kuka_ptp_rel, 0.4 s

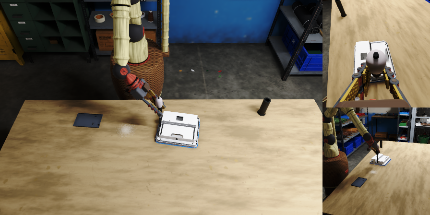R joints 2 -1 40 105 64 45 -128, 529 159 927, 19 63 -75, 96 -26 2, 29. Torso joints 142. Base. Camera 1373 171 1893, -66 0 -75, 0 100 0

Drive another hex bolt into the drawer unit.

PTP_REL {A1 0.41, A2 -0.42, A3 0.25, A4 0.41, A5 0.01, A6 0.10, A7 -0.49}
GRIP(0.0)
